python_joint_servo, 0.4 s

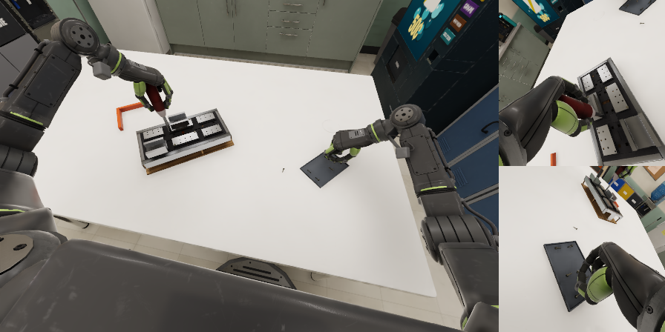R joints 46 28 -29 66 82 -93 -71, 522 -189 30, -6 9 -99, 1 100 9, 0, tips 18 41 106, 19 53 107, 7 45 63, -10 43 56, -22 42 51. L joints 54 62 -33 84 89 -83 -33, 512 388 176, -3 4 -100, -70 71 5, 27, tips 14 -22 124, 23 -63 125, 6 -64 125, -10 -42 57, -22 -42 51. Torso joints 358. Base. Head 12 56. Camera 93 16 555, 55 12 -83, 21 -98 0
right.servo_j([0.811, 0.482, -0.498, 1.158, 1.426, -1.628, -1.242])
right.gripper.move(0.000)
right.move_thumb(0.018, 0.041, 0.106)
right.move_index(0.019, 0.053, 0.107)
right.move_middle(0.007, 0.045, 0.063)
right.move_ring(-0.010, 0.043, 0.056)
right.move_little(-0.022, 0.042, 0.051)
left.servo_j([0.949, 1.084, -0.584, 1.469, 1.558, -1.440, -0.578])
left.gripper.move(0.027)
left.move_thumb(0.014, -0.022, 0.124)
left.move_index(0.023, -0.063, 0.125)
left.move_middle(0.006, -0.064, 0.125)
left.move_ring(-0.010, -0.042, 0.057)
left.move_little(-0.022, -0.042, 0.051)
torso.move(0.358)
base.move(0.000, 0.000, 0.000)
head.move(0.207, 0.971)

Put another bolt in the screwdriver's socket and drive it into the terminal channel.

right.servo_j([0.801, 0.445, -0.414, 1.099, 1.541, -1.645, -1.075])
right.move_thumb(0.019, 0.044, 0.105)
right.move_index(0.020, 0.048, 0.103)
left.servo_j([1.018, 1.076, -0.577, 1.478, 1.554, -1.501, -0.543])
left.gripper.move(0.012)
left.move_thumb(0.014, -0.035, 0.121)
left.move_index(0.022, -0.054, 0.122)
left.move_middle(0.005, -0.056, 0.122)
left.move_ring(-0.010, -0.043, 0.056)
left.move_little(-0.021, -0.042, 0.051)
